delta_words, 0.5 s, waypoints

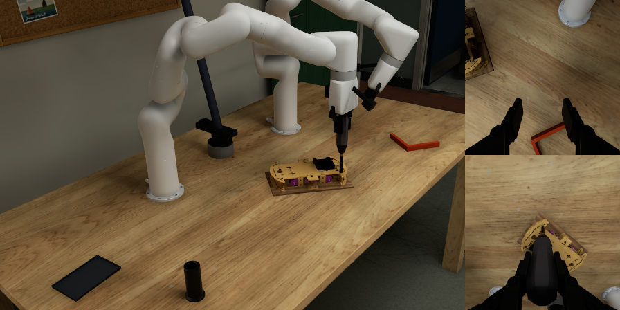R 308 598 1419, 2 100 1, -70 2 -71, 33. L 461 625 1711, -44 89 10, 23 0 97, 60. Camera 815, -3 44 90, 100 6 0

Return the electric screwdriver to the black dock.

R up 3 ccw 2 tipleft 1 close 33 L right 0
